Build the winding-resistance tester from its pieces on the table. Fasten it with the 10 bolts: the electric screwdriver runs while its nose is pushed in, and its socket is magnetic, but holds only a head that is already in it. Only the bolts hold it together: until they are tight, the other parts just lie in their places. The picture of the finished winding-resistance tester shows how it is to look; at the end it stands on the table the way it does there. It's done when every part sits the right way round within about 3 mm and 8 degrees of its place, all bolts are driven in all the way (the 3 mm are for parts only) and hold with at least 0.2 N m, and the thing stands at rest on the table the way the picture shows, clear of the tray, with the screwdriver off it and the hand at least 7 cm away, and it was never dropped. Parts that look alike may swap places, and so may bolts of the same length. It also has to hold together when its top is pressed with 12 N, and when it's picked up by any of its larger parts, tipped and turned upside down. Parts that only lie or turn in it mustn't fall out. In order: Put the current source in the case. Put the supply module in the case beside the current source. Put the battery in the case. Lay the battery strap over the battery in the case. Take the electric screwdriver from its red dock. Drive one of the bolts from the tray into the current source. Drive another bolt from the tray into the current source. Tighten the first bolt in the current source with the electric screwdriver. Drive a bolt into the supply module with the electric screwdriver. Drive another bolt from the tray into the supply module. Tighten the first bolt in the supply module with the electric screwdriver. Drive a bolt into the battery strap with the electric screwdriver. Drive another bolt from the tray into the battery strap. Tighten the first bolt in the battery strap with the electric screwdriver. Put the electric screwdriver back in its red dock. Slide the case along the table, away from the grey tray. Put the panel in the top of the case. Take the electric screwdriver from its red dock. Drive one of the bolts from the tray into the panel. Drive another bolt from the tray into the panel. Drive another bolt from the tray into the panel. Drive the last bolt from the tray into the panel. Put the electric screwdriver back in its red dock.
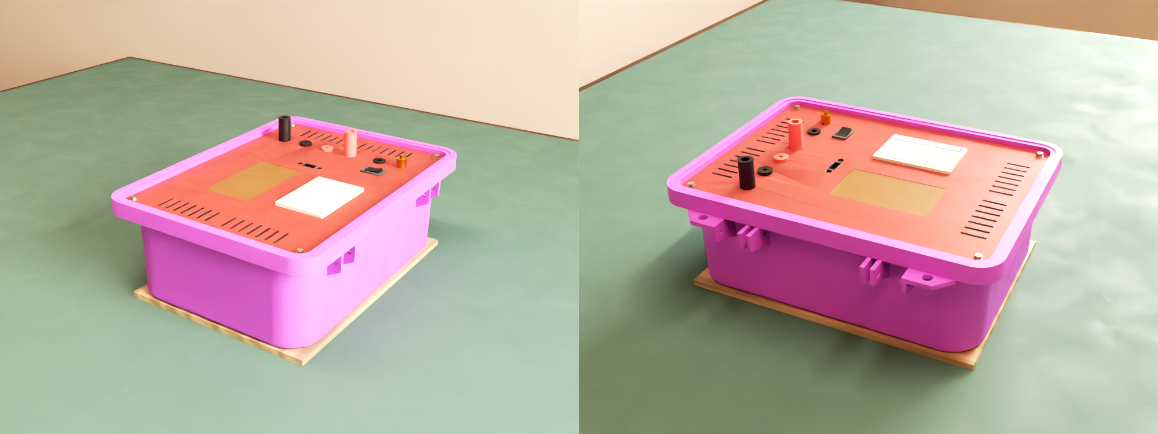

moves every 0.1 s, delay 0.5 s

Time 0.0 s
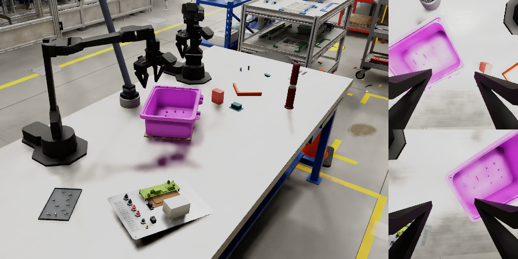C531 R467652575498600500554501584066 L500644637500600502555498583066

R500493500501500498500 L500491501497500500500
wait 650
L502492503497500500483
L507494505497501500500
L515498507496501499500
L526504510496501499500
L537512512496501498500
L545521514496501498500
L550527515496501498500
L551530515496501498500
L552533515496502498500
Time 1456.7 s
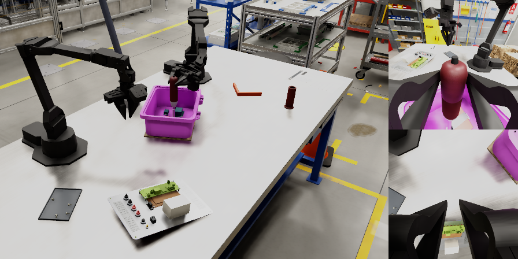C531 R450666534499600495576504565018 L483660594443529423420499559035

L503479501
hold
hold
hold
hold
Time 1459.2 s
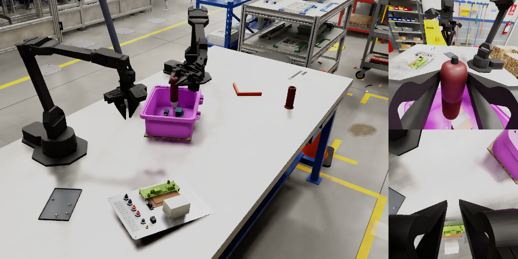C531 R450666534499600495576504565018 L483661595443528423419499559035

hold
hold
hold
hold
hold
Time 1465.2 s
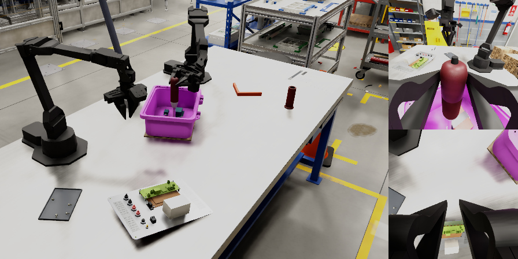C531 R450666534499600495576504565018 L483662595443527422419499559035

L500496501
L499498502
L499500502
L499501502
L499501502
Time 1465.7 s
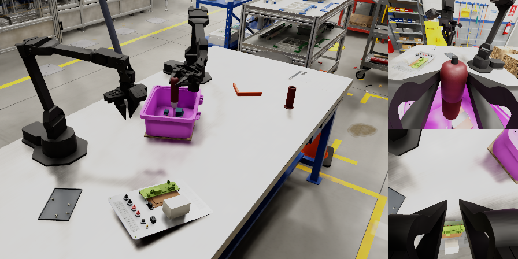C531 R450666534499600495576504565018 L483662595443527422419499559035

hold
hold
hold
hold
hold
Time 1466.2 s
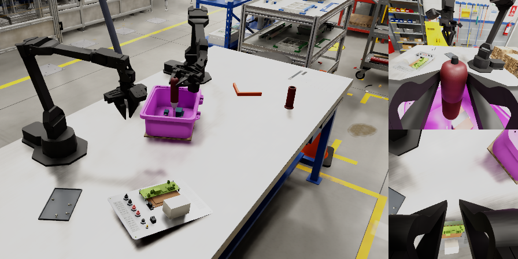C531 R450666534499600495576504565018 L483662595443527422419499559035

hold
hold
hold
hold
hold
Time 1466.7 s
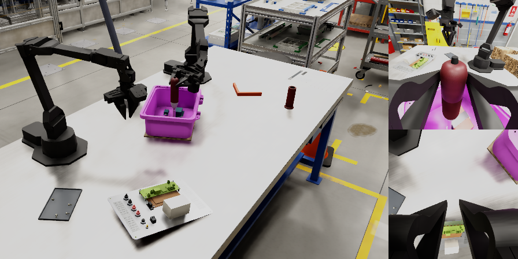C531 R450666534499600495576504565018 L483662596443527422419499559035

hold
hold
hold
hold
hold
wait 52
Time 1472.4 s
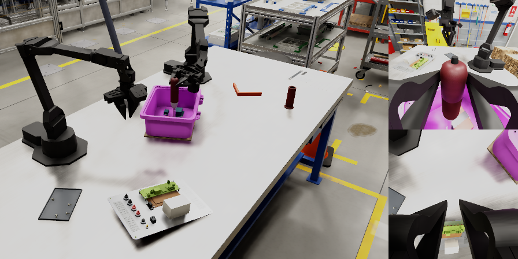C531 R450666534499600495576504565018 L483662596443526422419499559035

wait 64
L500500501
hold
hold
hold
hold
hold
hold
hold
hold
hold
hold
hold
hold
hold
hold
R503495498500499498540 L500492501499500500500
R507497493501497499540 L500474501495500500500
R512499484503494499540 L500459500492500501500
R519503471506490500535 L500455500
R525507460508486500500 L500452499492500502500
R531511452510482498500 L500448499
R534514447511479496500 L500441500491499502500
R535515444511477493500 L499433501
R536515442510475491500 L499426503
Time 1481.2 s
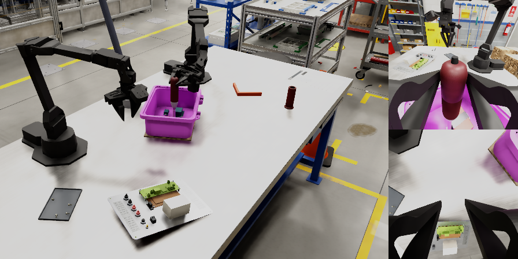C531 R451667533498600497573504568041 L483662596443526422419500559035

R538514441509474488500 L498416504
R539513441507472486500 L500408505491499500500
R539512441506471483500 L506404506
R537512440504470481500 L514406508490497499500
R536512439502469479500 L528414510490495499500
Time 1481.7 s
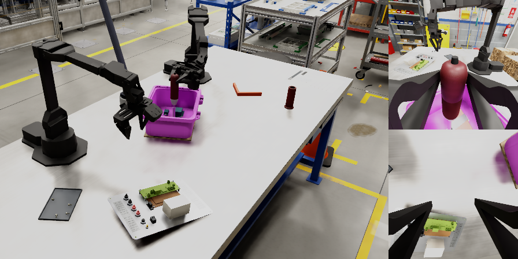C531 R460673515497599510552493585066 L484657595443526422419499558035

R535512438499469478500 L543426512490492499500
R536512438497468476500 L556441514491490499500
R536512440494468475500 L563452517493489499500
R533510443492470475500 L566456520493488499500
R529506450491474477500 L567457523493488499500
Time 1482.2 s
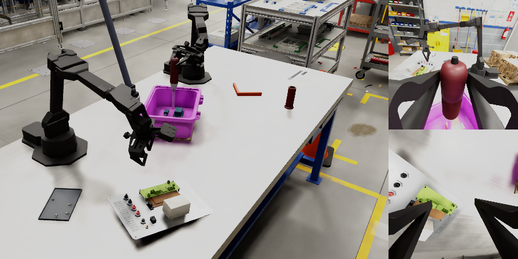C531 R473682493507597522511478597066 L484638595444525421418498558035

R523502461492480481500 L566458525493488499500
R517497472493486486500 L565463527494488500500
L563468528495488500500
R507490491 L562471529496488500500
L562472530496488499500
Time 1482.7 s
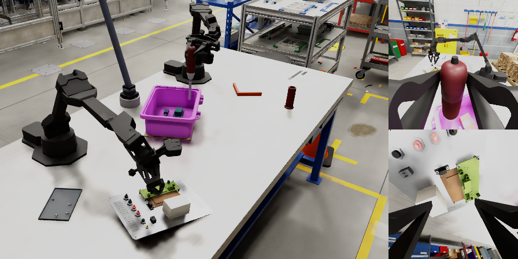C531 R485690470524594526461485591066 L504628597454524415412500548035

L563474530496488499500
L565476528496488498500
L566476527496488499500
L564475528495488498500
L563476530495488498500
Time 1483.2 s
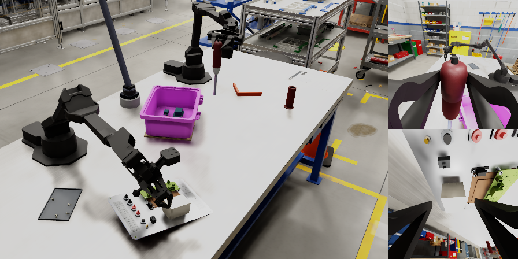C531 R490694460533591525443498582066 L531624603468523408406500533035

L561477533496488498500
L560476535496488498500
L559475538496488498500
L559476539496488498500
L559477539496488497500
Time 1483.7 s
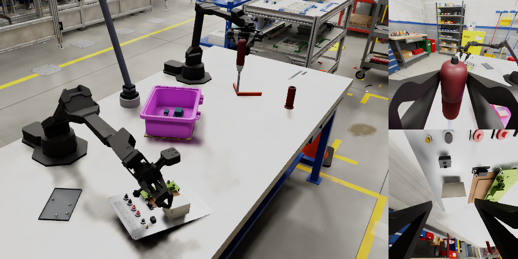C531 R490694460533591525443499582066 L556623611483525405402500518035

L559478539496488497500
L558478539496489497500
L557478540497489497500
L556479541497489497500
L555481543497489497500
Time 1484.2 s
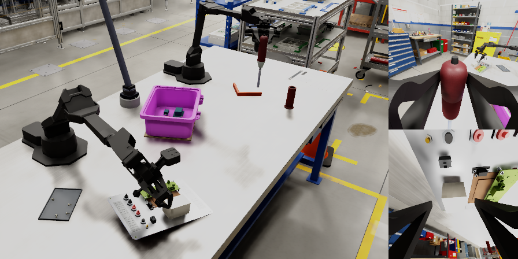C531 R490694460533591525443499582066 L581623623498525403400500502035

L553484544497489497500
L550487545497489497500
L546491543497490497500
L540496538498491498500
L531503530498493499500
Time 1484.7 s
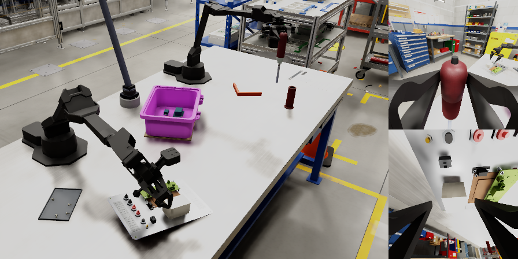C531 R490694460533591525443499582066 L604622637512525404401501487035

L521505521498495499500
L510501511
L503498505
hold
hold
